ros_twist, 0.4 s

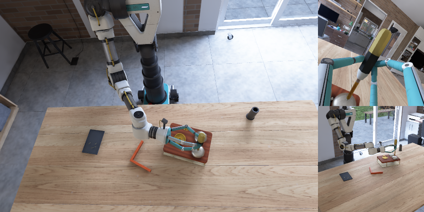R 635 274 984, 26 96 5, 96 -26 -2, 18, tips 0 -23 198, 4 11 195, -3 11 195. Base. Camera 908 167 1808, -49 -9 -86, -2 100 -9

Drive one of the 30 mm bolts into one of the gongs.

twist: {linear: {x: -0.001, y: -0.004, z: -0.008}, angular: {x: 0.00, y: 0.00, z: 0.00}}
gripper: {position: 0.019}
thumb: {thumb_x: 0.000, thumb_y: 0.000, thumb_z: 0.000}
index: {index_x: 0.000, index_y: 0.000, index_z: 0.000}
middle: {middle_x: 0.000, middle_y: 0.000, middle_z: 0.000}
cmd_vel: {linear: {x: 0.000, y: 0.000}, angular: {z: 0.000}}
